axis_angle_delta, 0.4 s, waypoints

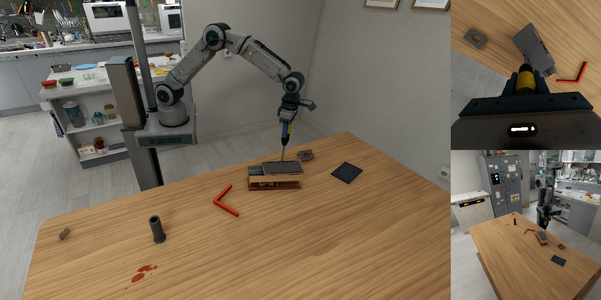R 579 -294 266, 1 0 -100, -55 -83 0, 34. Base. Camera 246 -1139 811, 6 81 -59, 100 -9 -2

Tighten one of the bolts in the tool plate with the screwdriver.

position: 0.0 0.0 -0.5; rotation: 0.59 0.39 -0.70 0.5; gripper: 2.4
base: 0.0 0.0 0.0
